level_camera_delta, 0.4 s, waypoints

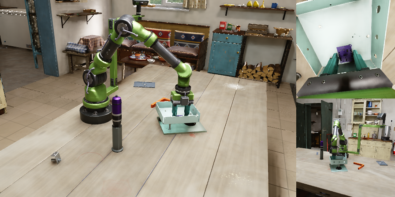R 169 526 979, 1 100 -1, 99 0 17, 47. Camera 1361, 2 41 91, 100 -4 0

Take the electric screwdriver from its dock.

R500468500500500500505
